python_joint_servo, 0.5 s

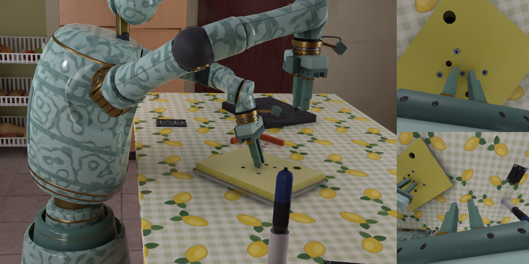R joints 153 49 -122 76 -108 126 -41, 567 -381 291, 0 0 -100, 31 -95 0, 20. L joints 101 -7 -88 79 96 -97 -93, 540 -146 55, 29 -16 -94, -49 -87 0, 20. Torso joints 165. Base. Camera 145 -1588 617, 14 94 -31, 99 -13 4
right.servo_j([2.666, 0.850, -2.125, 1.324, -1.891, 2.204, -0.717])
right.gripper.move(0.020)
left.servo_j([1.756, -0.125, -1.531, 1.380, 1.680, -1.700, -1.620])
left.gripper.move(0.020)
torso.move(0.165)
base.move(0.000, 0.000, 0.000)

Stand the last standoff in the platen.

left.servo_j([1.870, -0.028, -1.515, 1.449, 2.015, -1.875, -1.469])
